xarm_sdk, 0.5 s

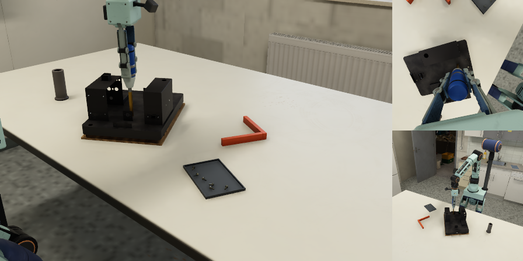R 465 -71 194, 0 0 -100, -84 -54 0, 36. Base. Camera -203 -953 514, 66 62 -42, 69 -73 0
arm.set_servo_cartesian([465.5, -70.8, 194.1, -179.8, -0.1, -57.1])
arm.set_gripper_position(220)
base.move(0.0, 0.0, 0.0)

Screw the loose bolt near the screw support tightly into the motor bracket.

arm.set_servo_cartesian([465.5, -70.8, 190.2, -179.8, -0.1, -57.1])
arm.set_gripper_position(0)
base.move(0.0, -0.2, 0.0)
